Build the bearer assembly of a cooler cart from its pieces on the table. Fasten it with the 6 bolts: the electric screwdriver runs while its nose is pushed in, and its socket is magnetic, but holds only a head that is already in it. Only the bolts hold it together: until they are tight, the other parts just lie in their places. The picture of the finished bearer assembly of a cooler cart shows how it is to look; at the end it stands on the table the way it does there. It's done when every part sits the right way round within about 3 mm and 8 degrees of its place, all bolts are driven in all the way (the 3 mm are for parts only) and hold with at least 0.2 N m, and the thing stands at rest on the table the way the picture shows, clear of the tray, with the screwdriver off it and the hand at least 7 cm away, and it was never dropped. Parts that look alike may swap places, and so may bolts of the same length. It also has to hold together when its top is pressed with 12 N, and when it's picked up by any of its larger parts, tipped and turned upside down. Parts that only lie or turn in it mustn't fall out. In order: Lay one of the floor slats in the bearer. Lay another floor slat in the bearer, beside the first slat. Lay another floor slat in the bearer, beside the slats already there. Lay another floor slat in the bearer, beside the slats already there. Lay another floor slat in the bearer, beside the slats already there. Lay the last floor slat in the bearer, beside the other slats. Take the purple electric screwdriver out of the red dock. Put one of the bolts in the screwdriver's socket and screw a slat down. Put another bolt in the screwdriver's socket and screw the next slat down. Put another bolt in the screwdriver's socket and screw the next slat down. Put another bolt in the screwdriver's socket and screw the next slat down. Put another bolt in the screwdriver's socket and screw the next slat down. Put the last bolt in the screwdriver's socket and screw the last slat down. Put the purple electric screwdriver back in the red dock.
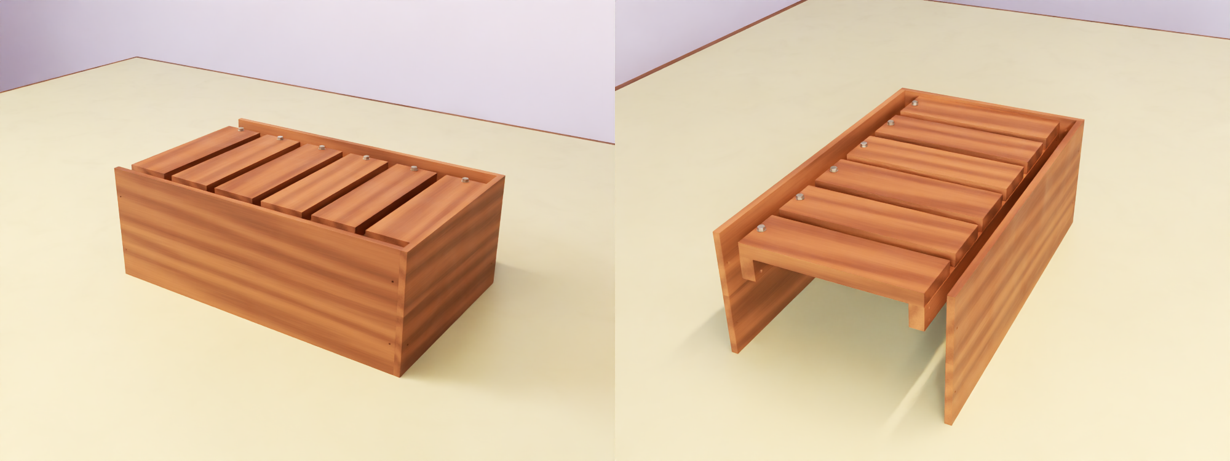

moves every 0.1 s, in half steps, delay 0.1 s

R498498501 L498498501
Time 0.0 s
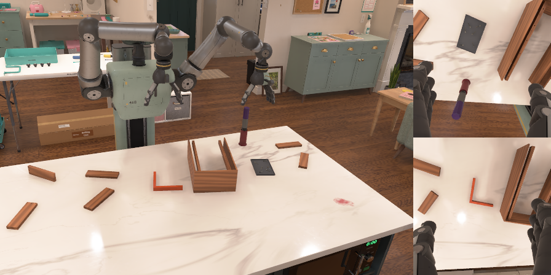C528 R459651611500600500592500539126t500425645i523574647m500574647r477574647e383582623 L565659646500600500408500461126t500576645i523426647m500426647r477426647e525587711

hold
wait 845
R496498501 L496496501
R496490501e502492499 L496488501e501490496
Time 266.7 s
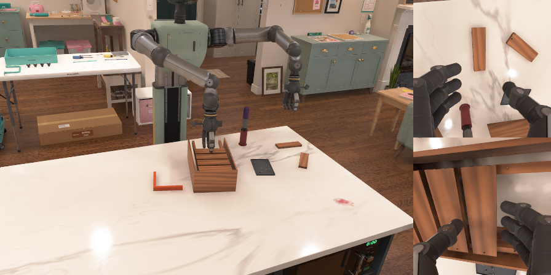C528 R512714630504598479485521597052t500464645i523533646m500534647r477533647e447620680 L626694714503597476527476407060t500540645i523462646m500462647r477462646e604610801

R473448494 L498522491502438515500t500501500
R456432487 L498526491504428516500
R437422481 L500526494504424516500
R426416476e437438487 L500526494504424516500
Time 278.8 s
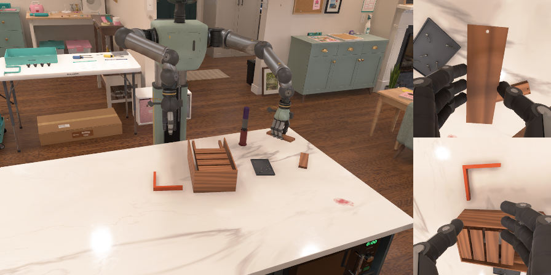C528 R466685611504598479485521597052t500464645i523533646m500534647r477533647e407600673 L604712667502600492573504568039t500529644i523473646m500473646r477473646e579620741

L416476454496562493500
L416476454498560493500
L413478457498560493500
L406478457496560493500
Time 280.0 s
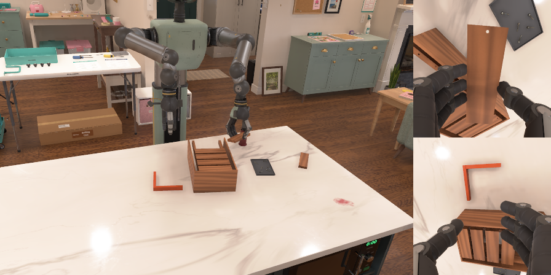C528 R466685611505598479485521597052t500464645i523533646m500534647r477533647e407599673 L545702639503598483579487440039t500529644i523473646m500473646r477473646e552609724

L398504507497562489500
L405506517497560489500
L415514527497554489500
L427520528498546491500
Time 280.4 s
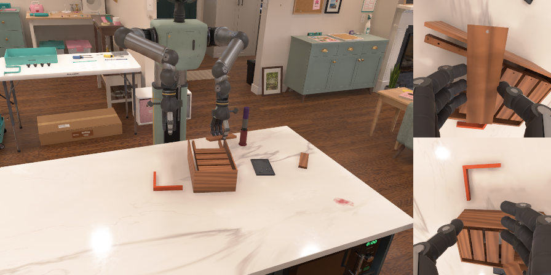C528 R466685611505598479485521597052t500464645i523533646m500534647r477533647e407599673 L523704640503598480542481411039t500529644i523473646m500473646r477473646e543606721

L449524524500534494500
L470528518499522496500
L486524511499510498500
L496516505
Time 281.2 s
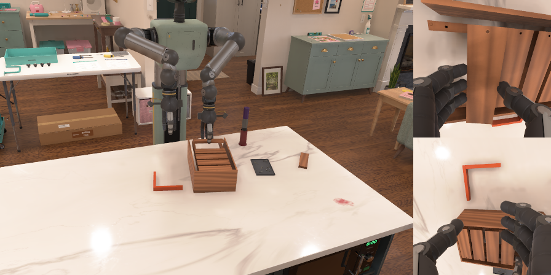C528 R466685611505598479485521597052t500464645i523533646m500534647r477533647e407599673 L510712644504598478514478404039t500529644i523473646m500473646r477473646e539607720

Lm500506499
hold
hold
L501498504
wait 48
L501500502
L500504500
L500508500
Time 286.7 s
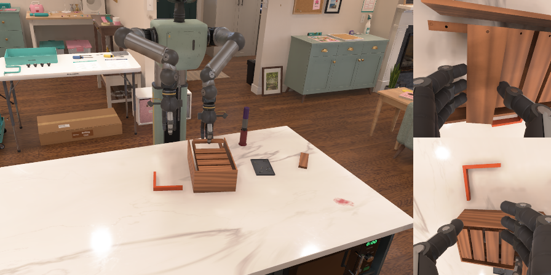C528 R466685611505598479485521597052t500464645i523533646m500534647r477533647e407599673 L510712644504598478514478404039t500529644i523473646m500473646r477473646e540607720

L502512501502500501500
L502514501
L500514500
L499512502
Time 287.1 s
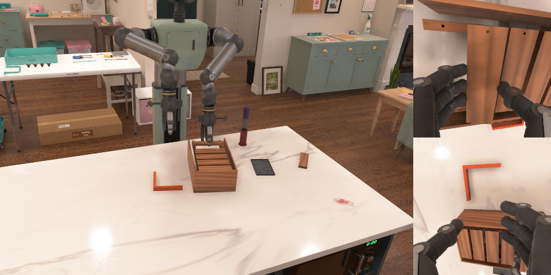C528 R466685611505598479485521597052t500464645i523533646m500534647r477533647e407599673 L510715643503598479515479403039t500529644i523473646m500473646r477473646e538610719

L501508502e499522498
hold
hold
hold
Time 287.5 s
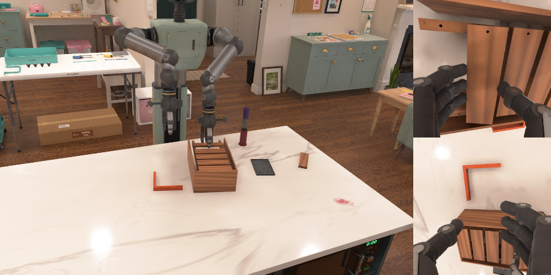C528 R466685611505598479485521597052t500464645i523533646m500534647r477533647e407599673 L510717643503598479515479403039t500529644i523473646m500473646r477473646e538612719

hold
hold
hold
L501498502
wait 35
L503498505500502500500
hold
L503496503
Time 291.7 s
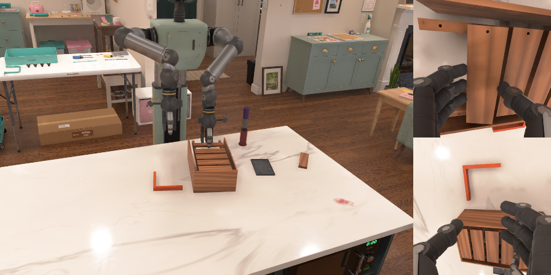C528 R466685611505598479485521597052t500464645i523533646m500534647r477533647e407599673 L510717643503598479514479403039t500529644i523473646m500473646r477473646e538612719

hold
hold
hold
hold
hold
hold
hold
Lt500491498
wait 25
Lm500507498
hold
hold
hold
hold
Lt500494499i500503499m500504499r500503499
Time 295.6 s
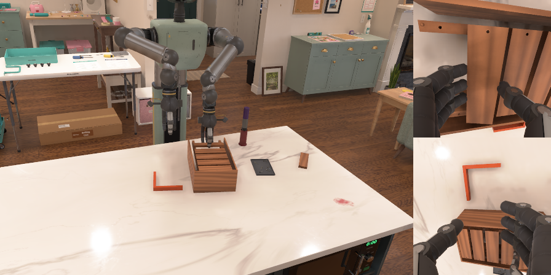C528 R466685611505598479485521597052t500464645i523533646m500534647r477533647e407599673 L510717643503598479514479403039t500530645i523473646m500473646r477473646e538612719

Lt500499500i500501500m500501500r500501500
Lt500501500i500499500m500499500r500499500
hold
Lt500501500i500499500m500499500r500498500
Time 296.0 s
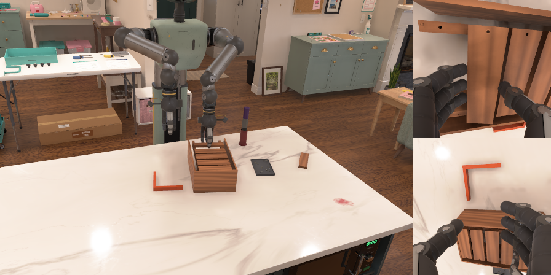C528 R466685611505598479485521597052t500464645i523533646m500534647r477533647e407599673 L510717643503598479514479403042t500531645i523472646m500472646r477472646e538612719

Li500498500m500499500
Lt500504500i500496500m500496500r500496500
Li500495500m500495500r500496500
hold
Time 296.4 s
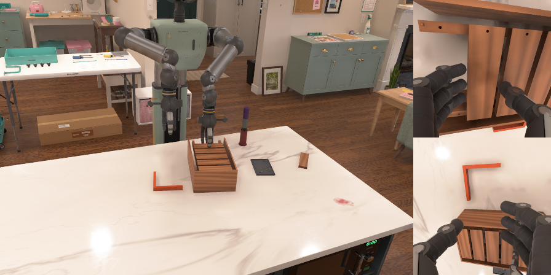C528 R466685611505598479485521597052t500464645i523533646m500534647r477533647e407599673 L510717643503598479514479403046t500533645i523469646m500470646r477469646e538612719

Lr500498500
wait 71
R498498501 L501496502
R490498499 L501490502
R478498496 L503480503499498502500t500503500i500497500m500496500r500496500
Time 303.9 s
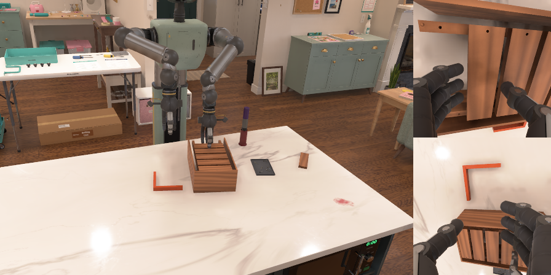C528 R465685611505598479485521597052t500464645i523533646m500534647r477533647e407599673 L510717643503598479514479403051t500535645i523467646m500467646r477467646e538612719

R464496489 L510468507501494502500t500506500i500494500m500494500r500494500
R451496483 L527462514501488502500t500505500
R437498479 L547460523503480505500
R435500478 L566470530507472506500
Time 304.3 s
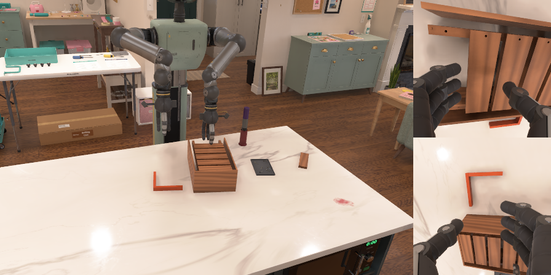C528 R458685608505598479485521597052t500464645i523533646m500534647r477533647e402599673 L513711644503598480519480404059t500539645i523462646m500462646r477462646e542608720

R442498478 L586478532506464508500
R455496482 L592490534508460509500
R470496489 L598500534508458509500
R485496495 L594508535508460509500
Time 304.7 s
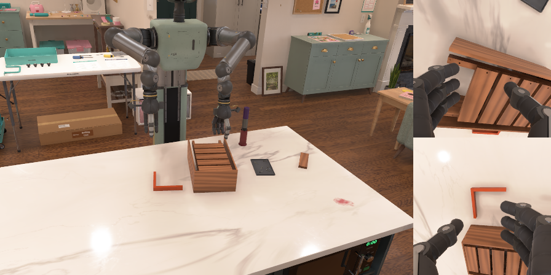C528 R445685603505598479485521597052t500464645i523533646m500534647r477533647e395600674 L530706651502599485544485411061t500540645i523461646m500461646r477461646e556606726

R492498500 L596512535508458507500
L590516535509458505500
L591524538507458504500e534520521
R501498504e513496500 L590534540507458504500
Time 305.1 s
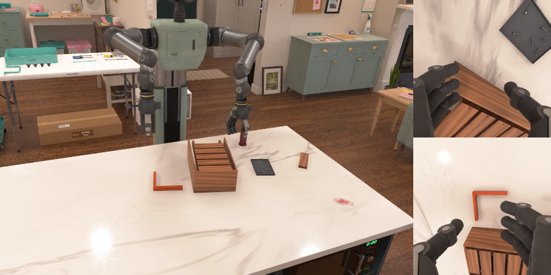C528 R443685602505598479485521597052t500464645i523533646m500534647r477533647e394600674 L551709658500600491570493429061t500540645i523461646m500461646r477461646e567609732

L587542537509458505500
L580552532510458503500
L563556525508462502500
L546550520506470502500
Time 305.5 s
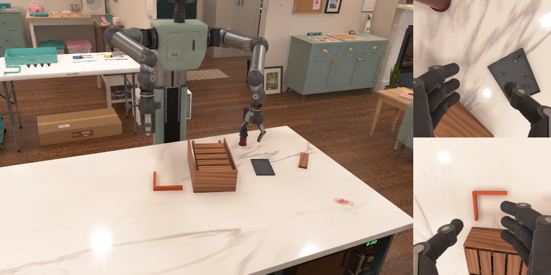C528 R443685602505598479485522596052t500464645i523533646m500534647r477533647e395599675 L569718665499600497589500454061t500540645i523461646m500461646r477461646e573616736

L526536512504480501500
L511520505502488499500
hold
hold
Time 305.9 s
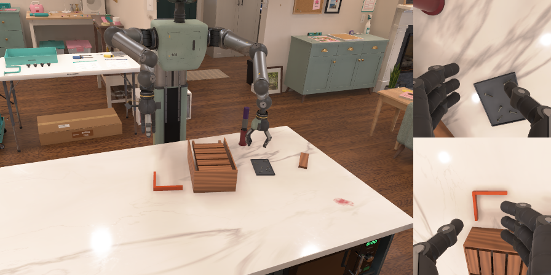C528 R443685602505598479485521597052t500464645i523533646m500534647r477533647e395599675 L577727667498600501596502470061t500540645i523461646m500461646r477461646e572623735

L499498504
hold
B501501500
B503508500
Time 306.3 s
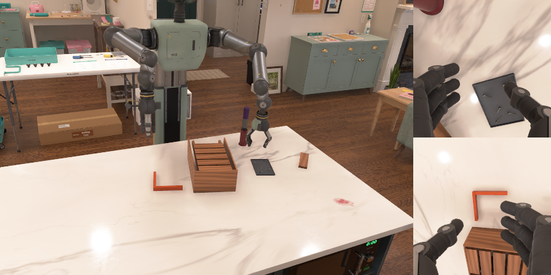C528 R443685602505598479485521597052t500464645i523533646m500534647r477533647e395599675 L577727667498600501595502470061t500540645i523461646m500461646r477461646e572623735

B507519500
B511531500
B515541500
B518550500
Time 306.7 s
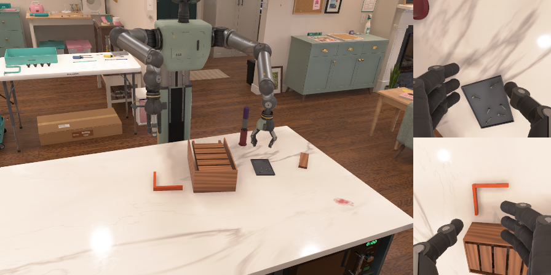C528 R452685602505598479485521597052t500464645i523533646m500534647r477533647e403599675 L586727668499600501595501470061t500540645i523461646m500461646r477461646e580623735

B521556500
B522559500
B523560500
B521557500
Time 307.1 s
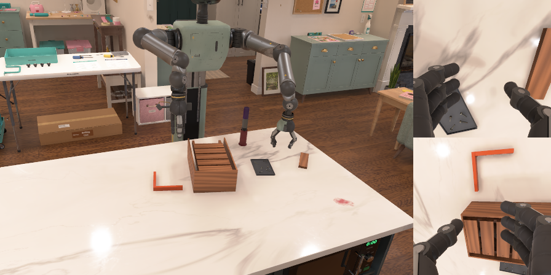C528 R483685603504598479485521597052t500464645i523533646m500534647r477533647e435599676 L617728669498600501595502470061t500540645i523461646m500461646r477461646e612623737

B520554500
B517547499
B514538500
B510527500
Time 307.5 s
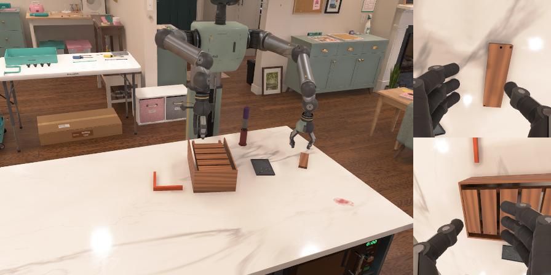C528 R504684605504598479485521597052t500464645i523533646m500534647r477533647e452599677 L637728670498600501595502470061t500540645i523461646m500461646r477461646e630623738

B506516500
hold
hold
hold
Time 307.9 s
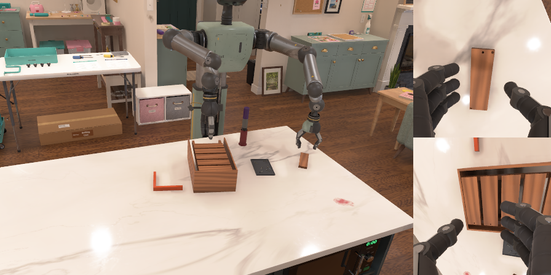C528 R510685605504598479485521597052t500464645i523533646m500534647r477533647e461599677 L643728670498600501595502470061t500540645i523461646m500461646r477461646e639623738

hold
hold
hold
hold
